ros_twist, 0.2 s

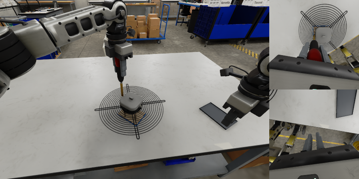R 350 -301 940, 0 -1 -100, 50 -87 0, 14. L 548 60 1004, 0 0 -100, -75 -66 0, 35. Base. Head 0 40. Camera 126 0 1258, 77 0 -64, 0 -100 0

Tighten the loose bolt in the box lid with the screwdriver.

right_twist: {linear: {x: 0.000, y: 0.000, z: 0.000}, angular: {x: 0.00, y: 0.00, z: 0.00}}
right_gripper: {position: 0.014}
left_twist: {linear: {x: -0.002, y: -0.001, z: 0.019}, angular: {x: 0.00, y: 0.00, z: 0.00}}
left_gripper: {position: 0.025}
cmd_vel: {linear: {x: 0.000, y: 0.000}, angular: {z: 0.00}}
head: {pan: 0.00, tilt: 0.00}
